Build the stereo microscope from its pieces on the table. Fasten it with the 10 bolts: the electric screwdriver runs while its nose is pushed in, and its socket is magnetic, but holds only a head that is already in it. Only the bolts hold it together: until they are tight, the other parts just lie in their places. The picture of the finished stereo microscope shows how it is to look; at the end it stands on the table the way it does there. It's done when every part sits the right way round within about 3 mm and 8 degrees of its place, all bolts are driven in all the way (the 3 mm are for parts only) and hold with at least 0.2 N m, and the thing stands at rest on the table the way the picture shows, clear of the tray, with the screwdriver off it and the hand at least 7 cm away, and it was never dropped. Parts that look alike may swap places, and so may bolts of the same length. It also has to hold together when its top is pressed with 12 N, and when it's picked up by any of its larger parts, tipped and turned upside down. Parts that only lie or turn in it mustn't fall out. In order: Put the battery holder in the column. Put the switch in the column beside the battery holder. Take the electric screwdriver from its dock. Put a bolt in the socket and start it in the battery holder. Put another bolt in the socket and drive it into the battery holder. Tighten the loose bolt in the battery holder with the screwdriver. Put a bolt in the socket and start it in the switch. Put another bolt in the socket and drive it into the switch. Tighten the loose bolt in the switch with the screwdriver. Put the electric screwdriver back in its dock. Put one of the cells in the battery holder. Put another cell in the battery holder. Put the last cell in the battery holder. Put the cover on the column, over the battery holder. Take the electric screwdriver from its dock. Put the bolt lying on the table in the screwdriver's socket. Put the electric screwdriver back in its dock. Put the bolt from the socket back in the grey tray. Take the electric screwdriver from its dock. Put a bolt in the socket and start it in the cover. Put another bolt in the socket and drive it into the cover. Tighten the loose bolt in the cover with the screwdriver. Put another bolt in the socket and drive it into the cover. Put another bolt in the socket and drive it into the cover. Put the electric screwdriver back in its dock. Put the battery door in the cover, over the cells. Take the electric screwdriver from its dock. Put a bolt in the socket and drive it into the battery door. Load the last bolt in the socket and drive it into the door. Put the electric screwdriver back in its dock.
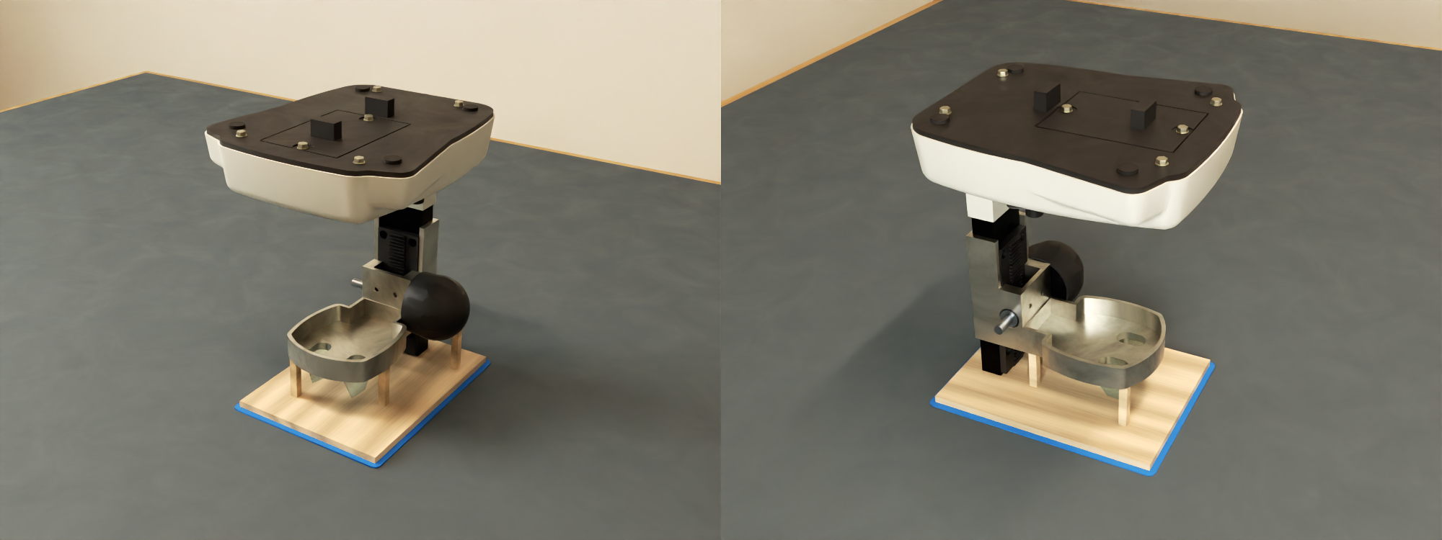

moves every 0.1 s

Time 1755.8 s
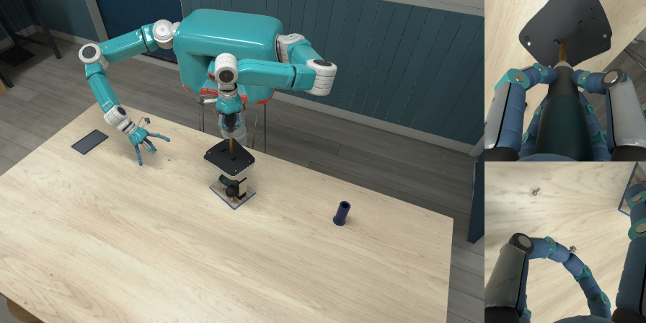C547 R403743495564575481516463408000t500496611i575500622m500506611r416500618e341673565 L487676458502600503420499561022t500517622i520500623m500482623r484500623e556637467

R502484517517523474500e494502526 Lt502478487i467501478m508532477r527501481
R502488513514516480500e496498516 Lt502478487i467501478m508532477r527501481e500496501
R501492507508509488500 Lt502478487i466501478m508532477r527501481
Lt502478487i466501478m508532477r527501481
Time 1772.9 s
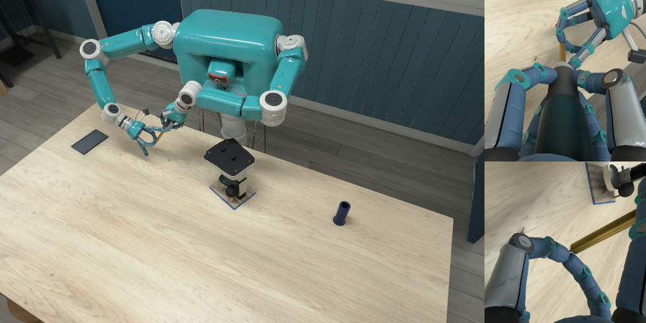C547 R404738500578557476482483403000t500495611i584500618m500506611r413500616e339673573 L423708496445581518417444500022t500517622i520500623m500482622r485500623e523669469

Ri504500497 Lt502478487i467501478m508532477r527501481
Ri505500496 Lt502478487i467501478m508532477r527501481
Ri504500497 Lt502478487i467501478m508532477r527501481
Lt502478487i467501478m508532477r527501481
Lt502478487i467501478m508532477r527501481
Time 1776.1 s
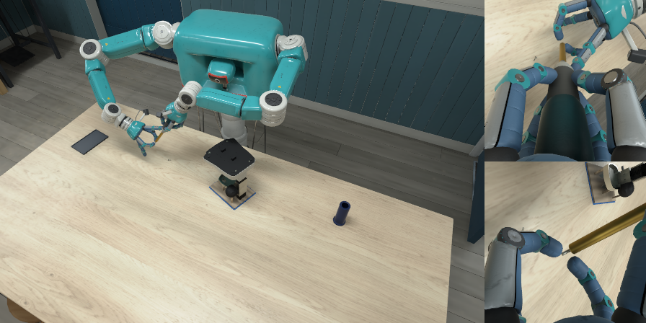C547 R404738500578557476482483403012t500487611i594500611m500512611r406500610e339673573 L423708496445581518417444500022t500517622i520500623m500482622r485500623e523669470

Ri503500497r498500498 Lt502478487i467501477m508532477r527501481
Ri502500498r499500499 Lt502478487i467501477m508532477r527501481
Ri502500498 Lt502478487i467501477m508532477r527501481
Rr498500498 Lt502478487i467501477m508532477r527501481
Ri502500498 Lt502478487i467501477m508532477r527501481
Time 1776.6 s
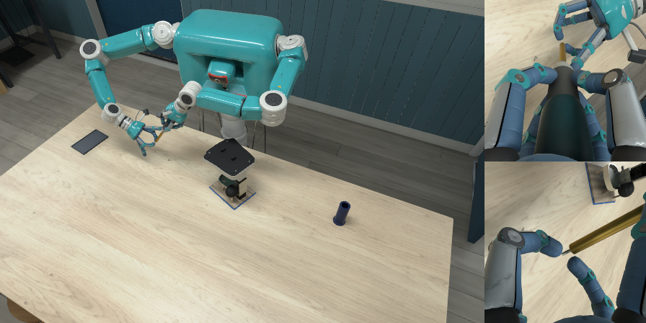C547 R404738500578557476482483403012t500487611i592500612m500512611r406500610e339673573 L423708496445581518417444500022t500517622i520500623m500482622r485500623e523669469

Ri502500498 Lt502478487i467501477m508532477r527501481
Ri504500496 Lt502478487i467501477m508532477r527501481
Lt502478487i467501477m508532477r527501481
Lt502478487i467501477m508532477r527501481
Lt502478487i467501477m508532477r527501481
Lt502478487i467501477m508532477r527501481
Lt502478487i467501477m508532477r527501481
Lt502478487i467501477m508532477r527501481
Lt502478487i467501477m508532477r527501481
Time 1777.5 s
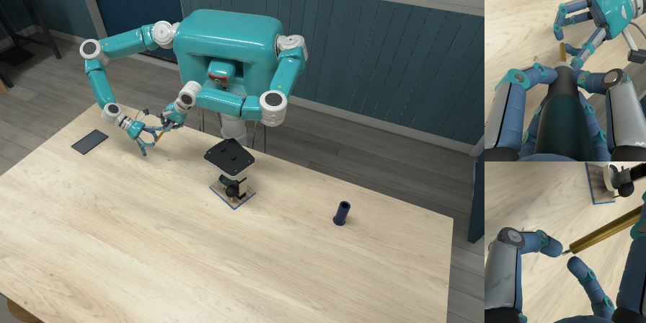C547 R404738500578557476482483403012t500487611i592500612m500512611r406500610e339673573 L423708496445581518417444500022t500517622i520500623m500482622r485500623e523669469

Lt502478487i467501477m508532477r527501481
Lt502478487i467501477m508532477r527501481
Lt502478487i467501477m508532477r527501481
Lt502478487i467501477m508532477r527501481
Lt502478487i467501477m508532477r527501481
Lt502478487i467501477m508532477r527501481
Lt502478487i467501477m508532477r527501481
Lt502478487i467501477m508532477r527501481
Lt502478487i467501477m508532477r527501482
Lt502478487i467501477m508532477r527501482
Lt502478487i467501477m508532477r527501481
Lt502478487i467501477m508532477r527501481
Lt502478487i467501477m508532477r527501481
Lt502478487i467501477m508532477r527501481
Lt502478487i467501477m508532477r527501482
Lt502478487i467501477m508532477r527501482
Lt502478487i467501477m508532477r527501481
Lt502478487i467501477m508532477r527501481
Lt502478487i467501477m508532477r527501481
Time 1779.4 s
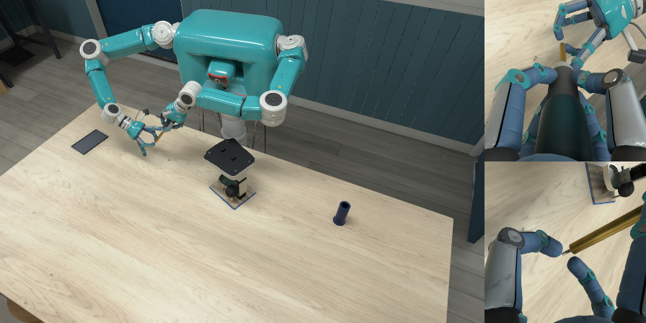C547 R404738500578557476482483403012t500487611i592500612m500512611r406500610e339673573 L423708496445581518417444500022t500517622i520500623m500482622r485500623e523669469

Lt502478487i467501477m508532477r527501482
Lt502478487i467501477m508532477r527501482
Lt502478487i467501477m508532478r527501482
Lt502478487i467501477m508532477r527501481
Lt502478487i467501477m508532477r527501481
Lt502478487i467501477m508532477r527501482
Lt502478487i467501477m508532478r527501482
Lt502478487i467501477m508532478r527501482
Lt502478487i467501477m508532477r527501481
Lt502478487i467501477m508532477r527501482
Lt502478487i467501477m508532477r527501482
Lt502478487i467501477m508532478r527501482
Lt502478487i467501477m508532478r527501482
Lt502478487i467501477m508532478r527501482
Lt502478487i467501477m508532477r527501482
Lt502478487i467501477m508532477r527501482
Lt502478487i467501477m508532478r527501482
Lt502478487i467501477m508532478r527501482
Lt502478487i467501477m508532478r527501482
Lt502478487i467501477m508532477r527501482
Lt502478487i467501477m508532477r527501482
Lt502478487i467501477m508532478r527501482
Lt502478487i467501477m508532478r527501482
Lt502478487i467501477m508532478r527501482
R500497501 L502496500t502478487i467501477m508532477r527501482
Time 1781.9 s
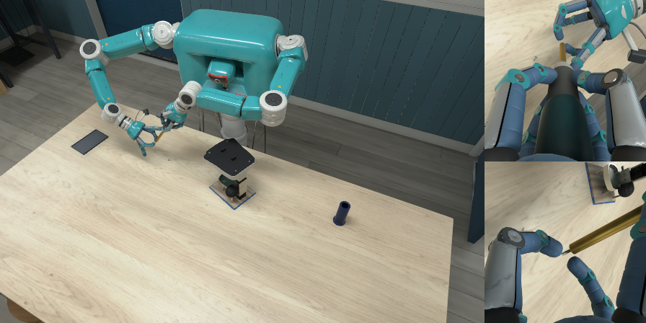C547 R404738500578557476482483403012t500487611i592500612m500512611r406500610e339673573 L423708496445581518417444500022t500517622i520500623m500482623r485500623e523669469

R496494503 L505491499t502478487i467501477m508532477r527501482
R492491504 L510485498t502478487i467501477m508532478r527501482
R490490505 L517479495498501498500t502478487i467501477m508532478r527501482
R491491504 L523473491496503496500t502478487i467501477m508532478r527501482
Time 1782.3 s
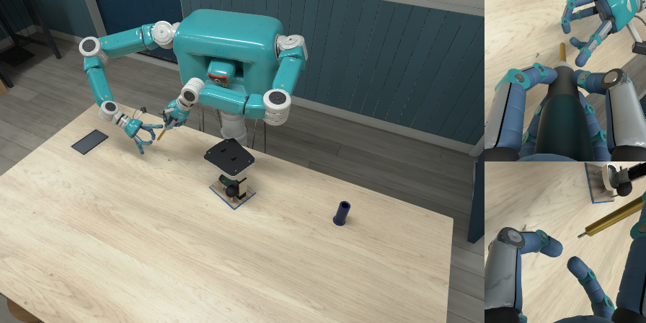C547 R401735501578558476482483403012t500487611i592500612m500512611r406500610e339670575 L427703494446582518417445501022t500517622i520500623m500482623r485500623e526666468

R495494502 L530467484494506494500t502478487i466501477m508532477r527501482
R499497501 L536464479493509492500t502478487i466501477m508532477r527501482
R501498500499499501500 L540464477492510490500t502478487i467501477m508532478r527501482
R502499501495496504500 L541465478492511490500t502478487i467501477m508532478r527501482
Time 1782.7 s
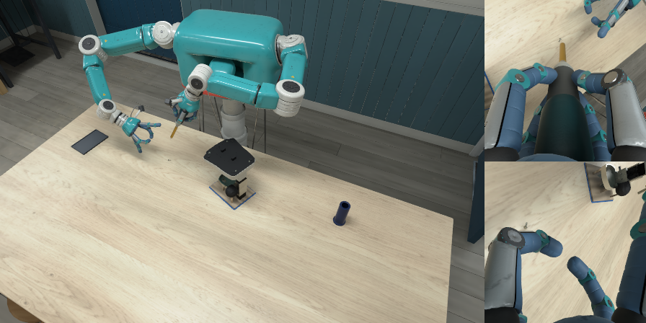C547 R399734502578558476483483403012t500487611i592500612m500512611r406500610e338670576 L440691487455588515413453514022t500517622i520500623m500482622r485500623e535654465

R504503501486487511500 L540466479492511490500t502478487i466501476m508532477r527501481
R506506501478479517500 L538466478493511490500t502478487i466501476m508532477r527501481
R508508501474473520500 L538467475493511489500t502478487i466501476m508532477r526501481
R509509501473469522500 L538472473493511489500t502478487i467501477m508532478r526501482
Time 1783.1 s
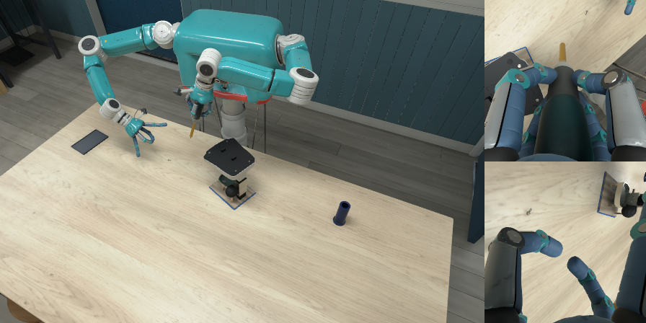C547 R401738502571568479517455412012t500487611i592500612m500512611r406500610e339669573 L459676476473596510411472535022t500517622i520500623m500482622r485500623e544643465

R509509500473467522500 L541481473494512488500t502478487i466501477m508532478r526501482
R509509500475466522500 L543490473494513487500t502478487i466501476m508532477r527501482
R509510501477464521500 L543498473495513487500t502478487i466501476m508532477r527501482
R509510501478462521500 L538503475495512488500t502478487i467501477m508532478r527501482e518489503
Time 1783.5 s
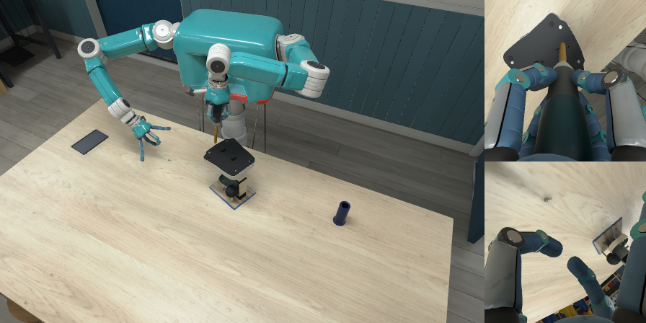C547 R405743502556581483570443457012t500487611i592500612m500512611r406500610e340670567 L478672464493600505416491553022t500517622i520500623m500482622r484500622e552638466

R510510500480461520500 L527505482497509492500t502478487i467501477m508532477r526501482e514487504
R510509501482460520500 L515504491498505495500t502478487i466501477m508532478r526501482
R509509502485460519500e508500476 L507502497t502478487i466501476m508532477r526501482
R508508501487459518500 L502499499t502478487i466501476m508532477r526501482
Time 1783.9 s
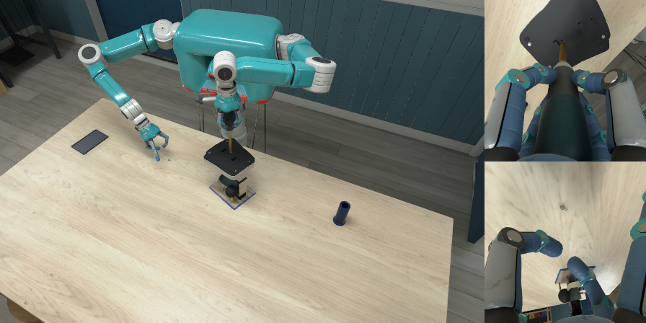C547 R408748502541590488591460514012t500487611i592500612m500512611r406500610e343671558 L486675458502600503420500561022t500517622i520500623m500482622r484500622e556635467

R509509501489457517500 Lt502478487i467501477m508532477r527501482
R510510501490456517500 Lt502478487i467501477m508532477r527501482
R509509501492456516500e515500471 Lt502478487i467501477m508532478r526501482
R509509501495455516500 Lt502478487i466501476m508532477r526501482
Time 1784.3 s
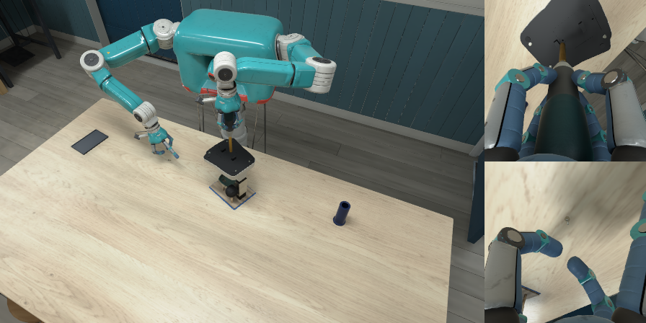C547 R412753503521598494562491578012t500487611i592500612m500512611r406500610e349671546 L486675458502600502420500560022t500517622i520500623m500482622r484500622e556635467

R509509500497454515500 Lt502478487i466501476m508532477r526501482
R508509501499457513500 Lt502478487i467501477m508532478r526501482
R506507501500465510500e518498476 L500497502t502478487i467501477m508532477r526501482
R505504501501475507500 Lt502478487i467501477m508532478r526501482
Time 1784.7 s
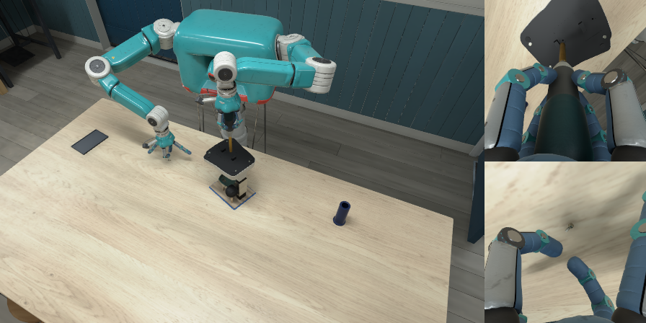C547 R415758502503600499505500600012t500487611i592500612m500512611r406500610e357671535 L486675458502600503420500560022t500517622i520500623m500482622r484500622e556636467

R503501501500487504500 Lt502478487i466501476m508532477r526501482
R501499501500496501500 Lt502478487i466501476m508532477r526501482
Lt502478487i467501476m508532477r526501482
Lt502478487i467501477m508532477r526501482
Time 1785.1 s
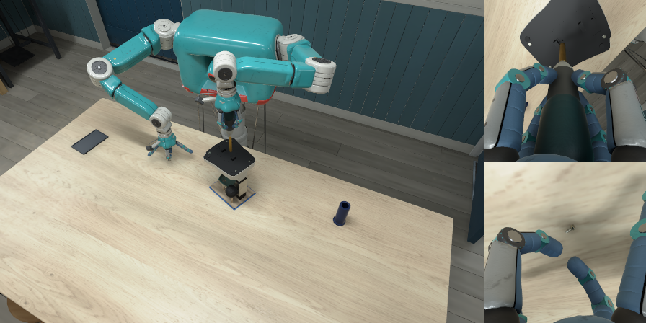C547 R415758503500600500493500600012t500487611i592500612m500512611r406500610e359671532 L486675458502600503420500560022t500517622i520500623m500482622r484500622e556636467

Lt502478487i467501477m508532478r526501482
Lt502478487i467501477m508532477r526501482
Lt502478487i467501477m508532477r526501482
Lt502478487i467501477m508532477r526501482
Lt502478487i467501477m508532477r526501482
Lt502478487i467501477m508532477r526501482
Lt502478487i467501477m508532477r526501482
Lt502478487i467501477m508532477r526501482
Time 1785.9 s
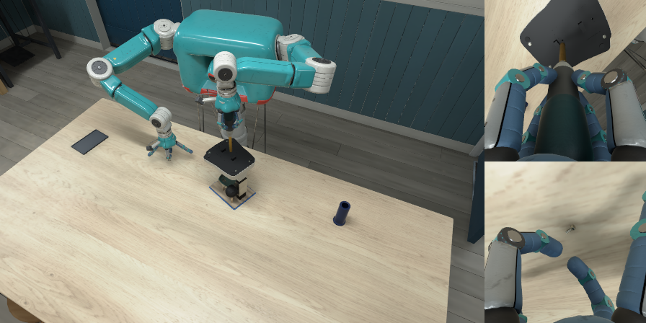C547 R415759503500600500494500600012t500487611i592500612m500512611r406500610e359671532 L486675458502600503420500560022t500517622i520500623m500482622r484500622e556636467

Lt502478487i467501477m508532477r526501482
Lt502478487i467501477m508532477r526501482
Lt502478487i467501477m508532477r526501482
Lt502478487i467501477m508532477r526501482
Lt502478487i467501477m508532477r526501482
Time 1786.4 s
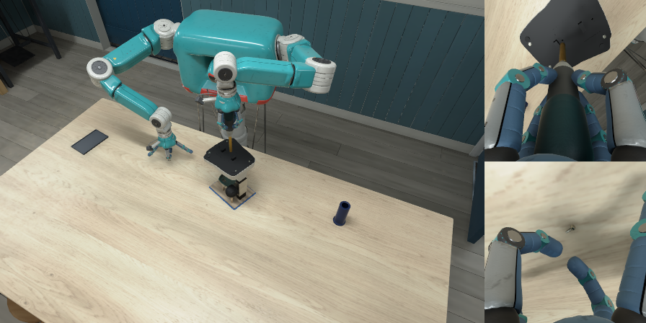C547 R415759503500600500494500600012t500487611i592500612m500512611r406500610e359671532 L486675458502600503420500560022t500517622i520500623m500482622r484500622e556636467

Lt502478487i467501477m508532477r526501482
Lt502478487i467501477m508532477r526501482
Lt502478487i467501477m508532477r526501482
Lt502478487i467501477m508532477r526501482
Lt502478487i467501477m508532477r526501482
Lt502478487i467501477m508532477r526501482
Lt502478487i467501477m508532477r526501482
Lt502478487i467501477m508532477r526501482
Lt502478487i467501477m508532477r526501482
Lt502478487i467501477m508532477r526501482
Lt502478487i467501477m508532477r526501482
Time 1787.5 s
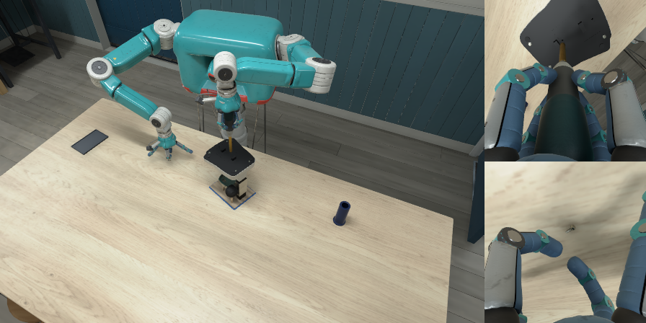C547 R415759503500600500494500600012t500487611i592500612m500512611r406500610e359671532 L486675458502600503420500560022t500517622i520500623m500482622r484500622e556636467

Lt502478487i467501477m508532477r526501482
Lt502478487i467501477m508532477r526501482
Lt502478487i467501477m508532477r526501482
Lt502478487i467501477m508532477r526501482
Lt502478487i467501477m508532477r526501482
Lt502478487i467501477m508532477r526501482
Lt502478487i467501477m508532477r526501482
Lt502478487i467501477m508532477r526501482
Lt502478487i467501477m508532477r526501482
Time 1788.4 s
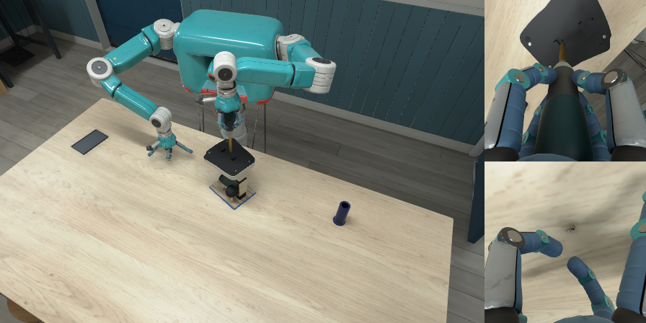C547 R415759503500600500494500600012t500487611i592500612m500512611r406500610e359671532 L486675458502600503420500560022t500517622i520500623m500482622r484500622e556636467

Lt502478487i467501477m508532477r526501482
Lt502478487i467501477m508532477r526501482
Lt502478487i467501477m508532477r526501482
Lt502478487i467501477m508532477r526501482
Lt502478487i467501477m508532477r526501482
Lt502478487i467501477m508532477r526501482
Lt502478487i467501477m508532477r526501482
Lt502478487i467501477m508532477r526501482
Lt502478487i467501477m508532477r526501482
L500499501t502478487i467501477m508532477r526501482
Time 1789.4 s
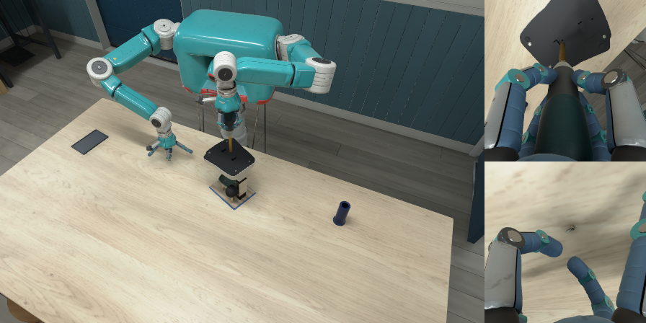C547 R415759503500600500494500600012t500487611i592500612m500512611r406500610e359671532 L486675458502600503420500560022t500517622i520500623m500482622r484500622e556636467

L501501501t502478487i467501477m508532477r526501482
L502504502t502478487i467501477m508532477r526501482
L502505502t502478487i467501477m508532477r526501482
L501503501t502478487i467501477m508532477r526501482
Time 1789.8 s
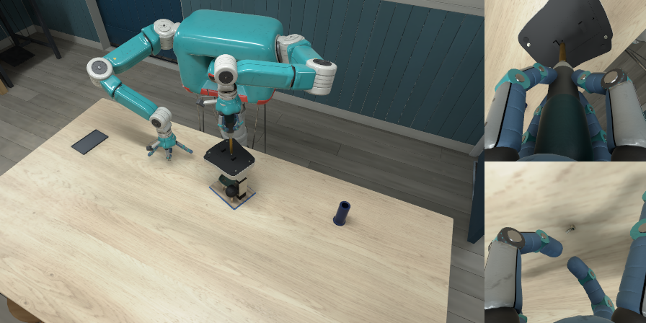C547 R415759503500600500494500600012t500487611i592500612m500512611r406500610e359671532 L486678458502600503420500560022t500517622i520500623m500482622r484500622e556637467

Lt502478487i467501477m508532477r526501482
Lt502478487i467501477m508532477r526501482
Lt502478487i467501477m508532477r526501482
Lt502478487i467501477m508532477r526501482
Lt502478487i467501477m508532477r526501482
Lt502478487i467501477m508532477r526501482
Lt502478487i467501477m508532477r526501482
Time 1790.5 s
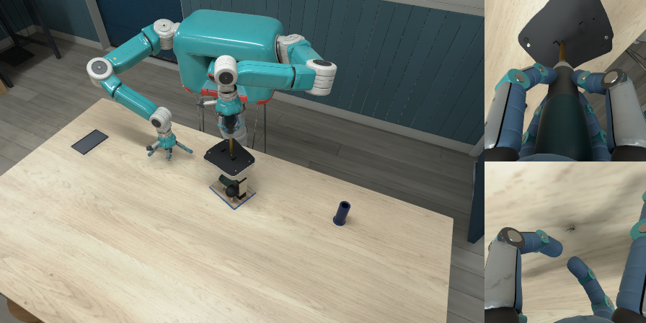C547 R415759503500600500494500600012t500487611i592500612m500512611r406500610e359671532 L486678458502600503420500560022t500517622i520500623m500482622r484500622e556637467

Lt502478487i467501477m508532477r526501482
Lt502478486i467501476m508532477r526501482
Lt502478486i467501476m508532477r526501482
Lt502478487i467501477m508532477r526501482
Lt502478486i467501477m508532477r527501482
Lt502478486i467501477m508532477r527501482
Lt502478486i467501477m508532477r527501482
Lt502478487i467501477m508532477r527501482
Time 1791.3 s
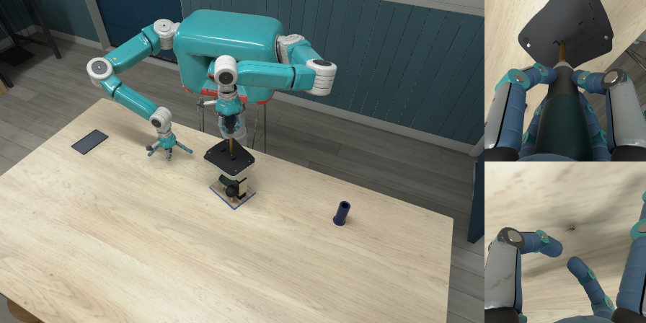C547 R415759503500600500494500600012t500487611i592500612m500512611r406500610e359671532 L486678458502600503420500560022t500517622i520500623m500482622r484500622e556637467

Lt502478487i467501477m508532477r527501482
L501499502t502478487i467501477m508532477r527501482
L500501502t502478486i467501477m508532477r527501482
L500502502t502478486i467501477m508532477r527501482
L499502503t502478486i467501477m508532477r527501482
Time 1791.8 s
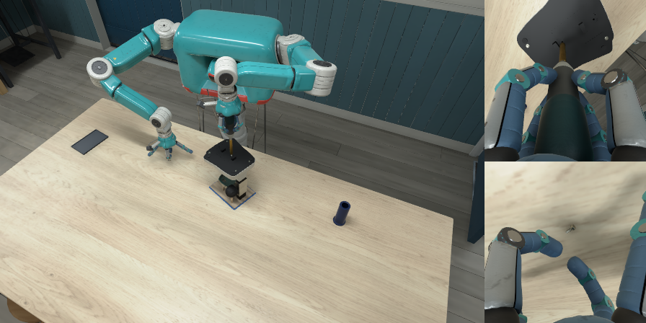C547 R415759503500600500494500600012t500487611i592500612m500512611r406500610e359671532 L486679458502600503420500560022t500517622i520500623m500482622r484500622e557638467

L500502502t502478487i467501477m508532477r527501482
L500501502t502478487i467501477m507532477r527501482
L500501501t502478487i467501477m507532477r527502482
L500501501t502478486i467501477m507532477r527502482
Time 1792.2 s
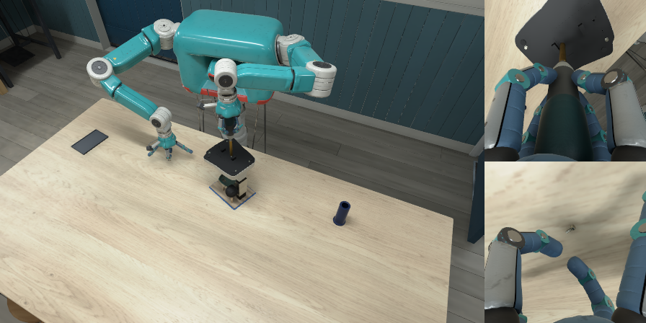C547 R415759503500600500494500600012t500487611i592500612m500512611r406500610e359671532 L486681459502600502420500560022t500517622i519500622m500482622r484500622e557639467

L500498501t502478486i467501477m507532477r527502482
Lt502478487i467501478m507532478r527502482
Lt502478487i467501478m507532478r527502482
Lt502478486i467501477m507532477r527502482
Lt502478486i467501477m507532477r527502482
Lt502478486i467501477m507532477r527502482
Lt502478487i467501478m507532478r527502482
Lt502478487i467501478m507532478r527502482
Lt502478487i467501477m507532477r527502482
Lt502478487i467501477m507532477r527502482
Lt502478486i467501477m507532477r527502482
L501497501t502478487i467501478m507532478r527502482
Lt502478487i467501478m507532478r527502482
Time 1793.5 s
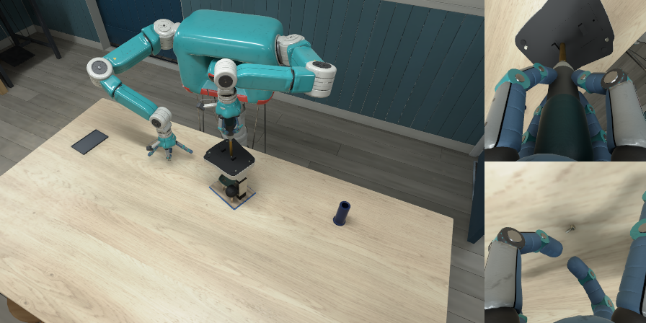C547 R415759503500600500494500600012t500487611i592500612m500512611r406500610e359671532 L486681459502600503420500560022t500517622i520500623m500482622r484500622e556639467

L501496501t502478487i467501478m507532478r527502482
Lt502478486i467501477m507532477r527502482
L501496500t502478486i467501477m507532477r527502482
Lt502478486i467501477m507532477r527502482
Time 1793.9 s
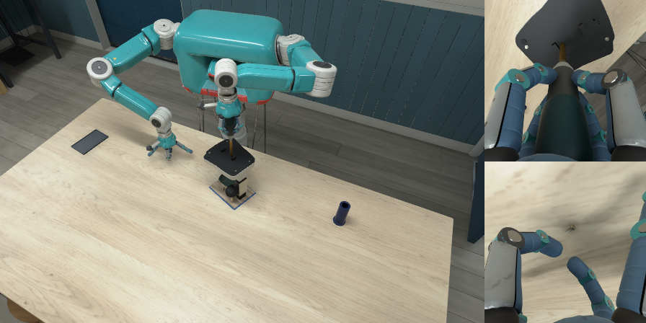C547 R415759503500600500494500600012t500487611i592500612m500512611r406500610e359671532 L486681459502600503420500560022t500517622i520500623m500482622r484500622e557639467

Lt502478487i467501478m507532478r527502482
Lt502478487i467501478m507532478r527502482
Lt502478486i467501477m507532477r527502482
Lt502478486i467501477m507532477r527502482
Lt502478486i467501477m507532477r527502482
L500498501t502478487i467501478m507532478r527502482
L500499502t502478487i467501478m507532478r527502482
L500500502t502478486i467501477m507532477r527502482
L501500501t502478486i467501477m507532477r527502482
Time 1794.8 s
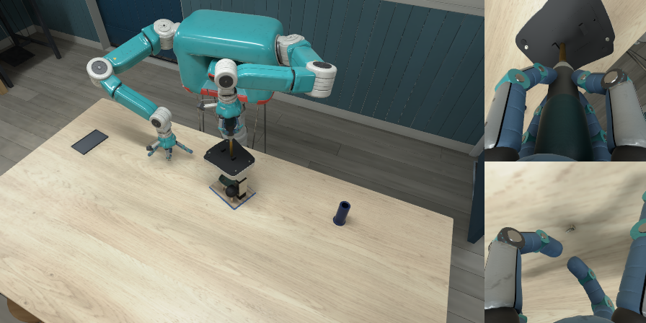C547 R415759503500600500494500600012t500487611i592500612m500512611r406500610e359671532 L486681459502600502420500560022t500517622i520500622m500482622r484500622e557639467

L500498501t502478487i467501478m507532478r527502482
Lt502478487i467501478m507532478r527502482
Lt502478487i467501478m507532478r527502482
Lt502478487i467501477m507532478r527502482
Lt502478486i467501477m507532477r527502482
Lt502478487i467501478m507532478r527502482
Lt502478487i467501478m507532478r527502482
Lt502478487i467501477m507532477r527502482
Lt502478486i467501477m507532477r527502482
Lt502478486i467501477m507532477r527502482
Lt502478487i467501478m507532478r527502482
L501498501t502478487i467501478m507532478r527502482
L501496501t502478487i467501478m507532478r527502482
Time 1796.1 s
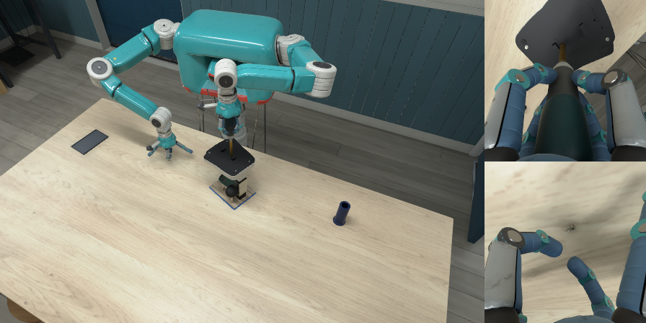C547 R415759503500600500494500600012t500487611i592500612m500512611r406500610e359671532 L486681459502600502420500560022t500517622i520500623m500482622r484500622e557639467

L501495500t502478487i467501478m507532478r527502482
Lt502478487i467501477m507532478r527502482
L500496501t502478486i467501477m507532477r527502482
Lt502478486i467501477m507532477r527502482
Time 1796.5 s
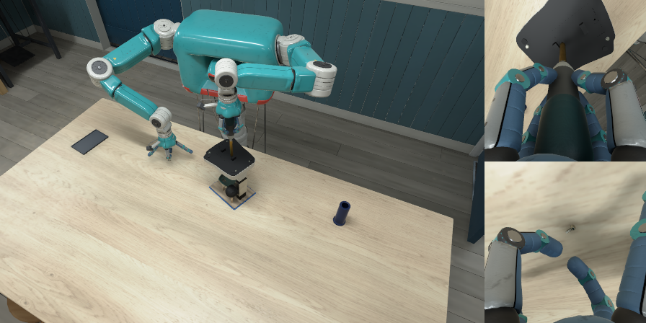C547 R415759503500600500494500600012t500487611i592500612m500512611r406500610e359671532 L486680458502600503420500560022t500517622i520500623m500482622r484500622e557639467

Lt502478486i467501477m507532477r527502482
Lt502478487i467501478m507532478r527502482
Lt502478487i467501478m507532478r527502482
L500498501t502478486i467501477m507532477r527502482
L500499501t502478486i467501477m507532477r527502482
L500500501t502478486i467501477m507532477r527502482
L500501501t502478487i467501478m507532478r527502482
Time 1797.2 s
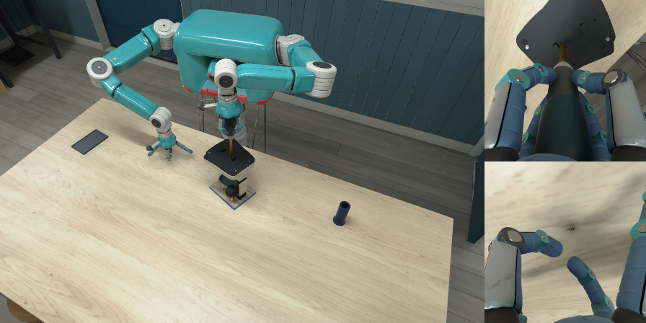C547 R415759503500600500494500600012t500487611i592500612m500512611r406500610e359671532 L486681458502600503420500560022t500517622i520500623m500482622r484500622e557639467

Lt502478487i467501478m507532478r527502482
L501500501t502478486i467501477m507532477r527502482
L501500501t502478486i467501477m507532477r527502482
L501500501t502478486i467501477m507532477r527502482
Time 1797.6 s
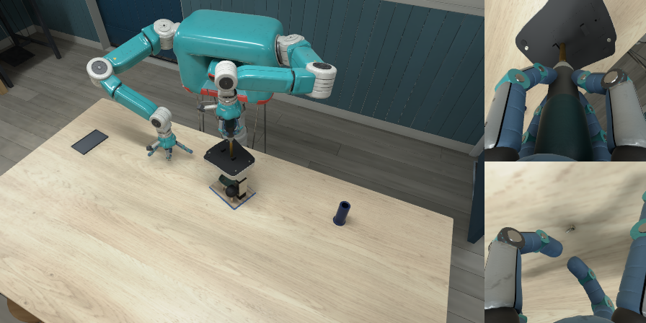C547 R415759503500600500494500600012t500487611i592500612m500512611r406500610e359671532 L486682458502600503420500560022t500517622i520500623m500482622r484500622e557640467

L500500501t502478487i467501478m507532478r527502482
Lt502478487i468501478m507532478r527502482
L500498501t502478487i467501478m507532478r527502482
Lt502478486i467501477m507532477r527502482
Lt502478486i467501477m507532477r527502482
Lt502478487i467501478m507532478r527502482
Lt502478487i467501478m507532478r527502482
Lt502478487i467501478m507532478r527502482
Lt502478486i467501477m507532477r527502482
Lt502478486i467501477m507532477r527502482
L501499501t502478487i467501478m507532478r527502482
L501501501t502478487i467501478m507532478r527502482
L501502501t502478487i467502478m507532478r527502482
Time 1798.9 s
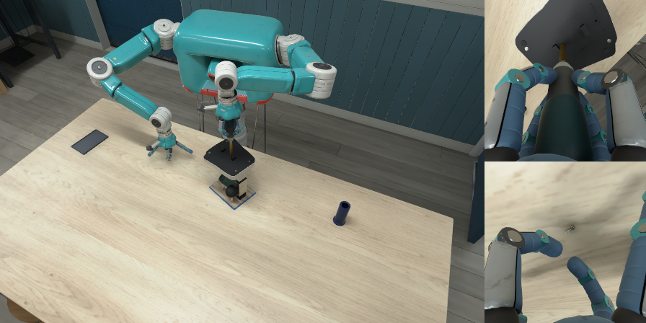C547 R415759503500600500494500600012t500487611i592500612m500512611r406500610e359671532 L486683458502600502420500560022t500517622i520500623m500482622r484500622e557640467

L500503501t502478487i467502478m507532478r527502482
Lt502478487i467502478m507532478r527502482
L500502501t502478487i467501478m507532478r527502482
L501503500t502478487i467501478m507532478r527502482
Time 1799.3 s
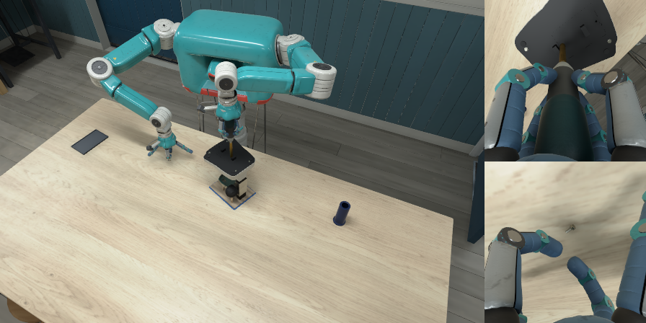C547 R415759503500600500494500600012t500487611i592500612m500512611r406500610e359671532 L486683458502600502420500560022t500517622i519500622m500482622r484500622e557640466

Lt502478487i467501478m507532478r527502482
Lt502478487i467501478m507532478r527502482
L500503501t502478487i467501478m507532478r527502482
Lt502478487i467501478m507532478r527502482
